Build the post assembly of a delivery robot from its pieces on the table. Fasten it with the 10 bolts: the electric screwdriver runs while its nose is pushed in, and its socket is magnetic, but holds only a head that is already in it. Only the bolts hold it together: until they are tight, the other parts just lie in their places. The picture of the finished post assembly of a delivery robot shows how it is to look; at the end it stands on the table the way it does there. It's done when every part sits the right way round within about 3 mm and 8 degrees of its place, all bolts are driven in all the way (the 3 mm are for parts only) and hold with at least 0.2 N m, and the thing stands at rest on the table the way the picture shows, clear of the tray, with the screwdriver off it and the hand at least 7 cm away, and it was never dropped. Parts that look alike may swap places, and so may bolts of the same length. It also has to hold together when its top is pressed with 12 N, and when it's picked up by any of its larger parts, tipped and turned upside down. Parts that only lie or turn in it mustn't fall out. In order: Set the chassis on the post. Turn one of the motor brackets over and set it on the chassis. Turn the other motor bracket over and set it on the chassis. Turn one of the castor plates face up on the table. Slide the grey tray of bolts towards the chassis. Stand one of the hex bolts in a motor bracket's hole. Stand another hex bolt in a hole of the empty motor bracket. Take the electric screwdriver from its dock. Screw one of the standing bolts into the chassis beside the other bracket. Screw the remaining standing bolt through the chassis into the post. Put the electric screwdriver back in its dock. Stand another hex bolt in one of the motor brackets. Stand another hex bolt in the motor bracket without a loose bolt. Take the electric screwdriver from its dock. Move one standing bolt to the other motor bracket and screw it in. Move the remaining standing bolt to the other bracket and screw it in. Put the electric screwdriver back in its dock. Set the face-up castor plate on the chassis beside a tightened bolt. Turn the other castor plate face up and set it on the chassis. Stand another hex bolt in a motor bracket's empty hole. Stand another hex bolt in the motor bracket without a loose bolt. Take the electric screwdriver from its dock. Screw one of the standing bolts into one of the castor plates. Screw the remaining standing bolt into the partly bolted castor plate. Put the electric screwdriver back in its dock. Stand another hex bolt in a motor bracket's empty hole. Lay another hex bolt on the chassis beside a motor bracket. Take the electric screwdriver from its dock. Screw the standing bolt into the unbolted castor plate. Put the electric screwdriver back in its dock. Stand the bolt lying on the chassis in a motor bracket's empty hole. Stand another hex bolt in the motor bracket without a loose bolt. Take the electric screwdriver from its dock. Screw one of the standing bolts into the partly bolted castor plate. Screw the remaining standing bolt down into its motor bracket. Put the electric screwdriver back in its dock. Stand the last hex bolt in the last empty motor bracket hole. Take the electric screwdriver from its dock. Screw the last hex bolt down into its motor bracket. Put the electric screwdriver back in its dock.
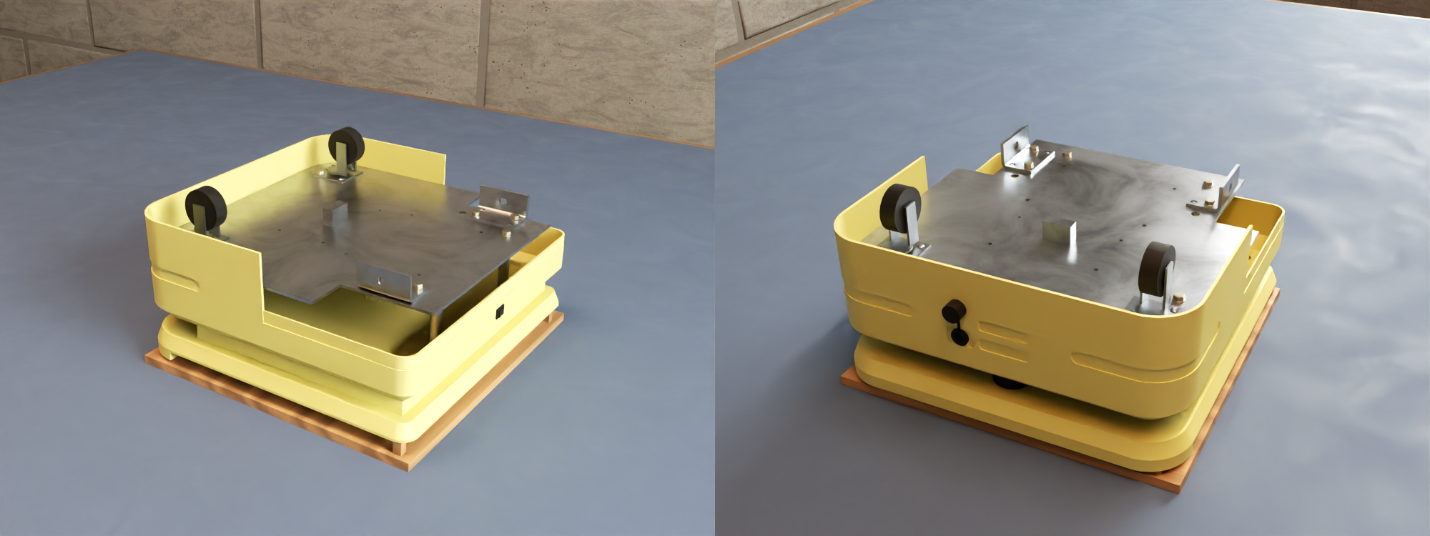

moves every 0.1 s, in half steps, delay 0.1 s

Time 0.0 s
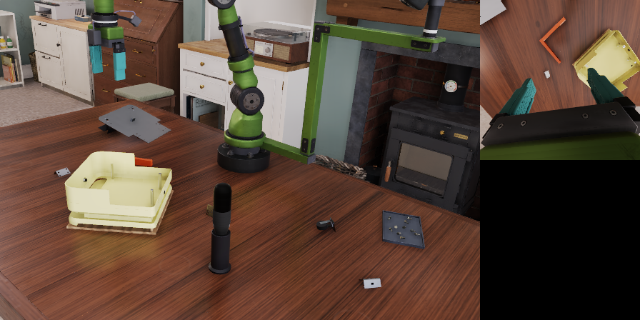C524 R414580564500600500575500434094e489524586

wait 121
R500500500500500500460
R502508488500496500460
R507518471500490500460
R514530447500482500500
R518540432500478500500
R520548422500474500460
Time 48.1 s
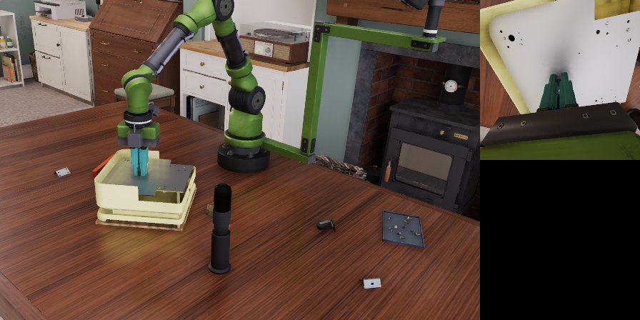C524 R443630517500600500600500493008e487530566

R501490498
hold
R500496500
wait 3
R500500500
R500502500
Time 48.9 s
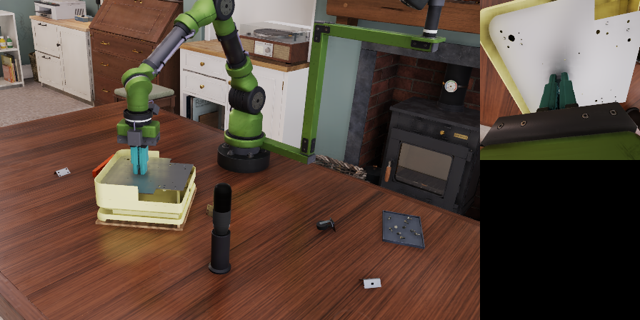C524 R443629517500600500600500493008e487530566

R500504500
R500504500
R500504500
R500496500
hold
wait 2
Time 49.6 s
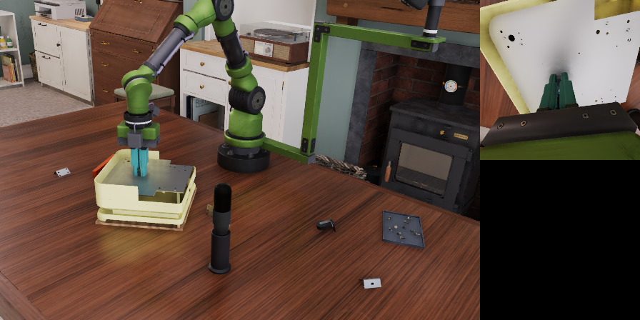C524 R443631517500600500600500493008e486530565

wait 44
R500500500500500500516
hold
hold
hold
hold
hold
R500496500
R500476500
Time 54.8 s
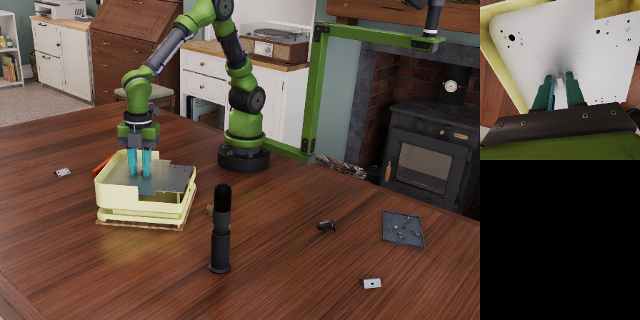C524 R443630517500600500600500493024e486530565

R497456501500498500500
R482450512500490500500
R460456525500482500500
R435472539500474500500
R419488548500468500524
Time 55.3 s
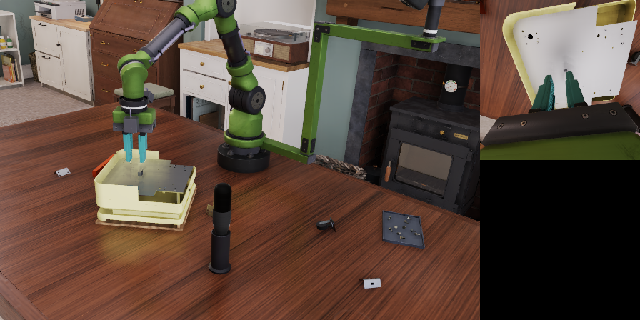C524 R439621519500600500600500499024e488528569

R413500554502464501500
R413504554502462501500
R411504553500464500500
R411504553500464500500
R410504555500464500500
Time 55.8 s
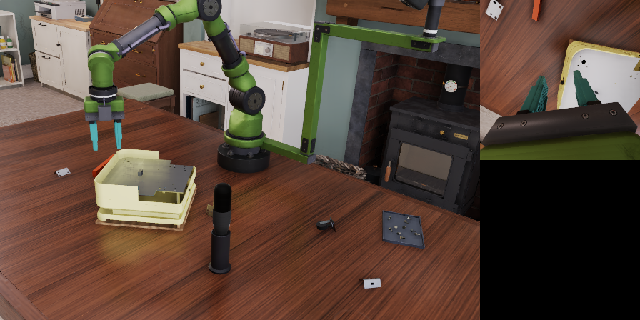C524 R417620533500600500595500531048e477532572

R413506554500464500500
R413508554500464500500
R413508554499462502500
R413510554499462502500
R416514551501464503500
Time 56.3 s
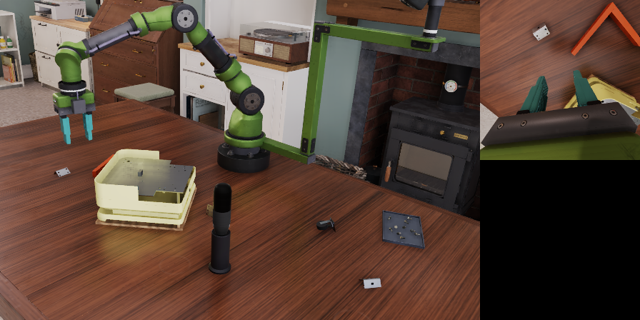C524 R393621548501600500580499560048e462541575

R430526543502470501500
R447536531500476500500
R472538517499486502500
R492534505
R500520500
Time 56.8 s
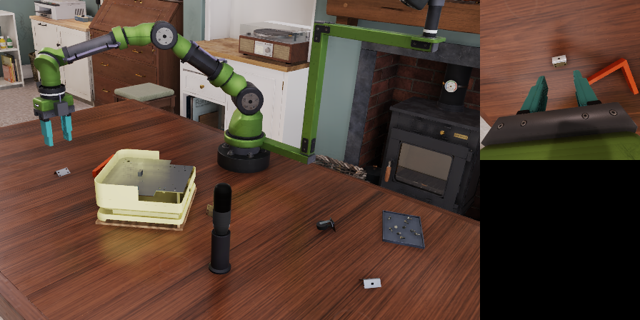C524 R377629558500600500562500578048e450553579

hold
hold
R501500498
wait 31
R500502500
R500518500
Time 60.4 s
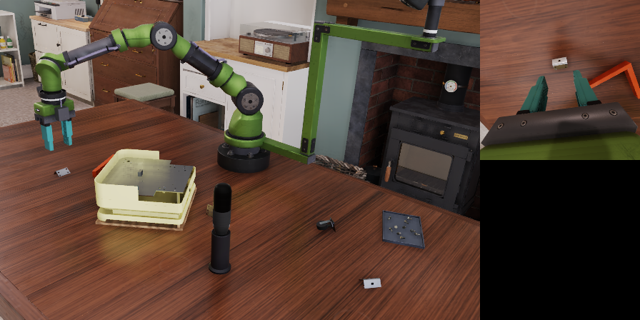C524 R377631558500600500563500578048e450553579

R501538498
R501554498501500498500
R501560498
R500562500
R500560500
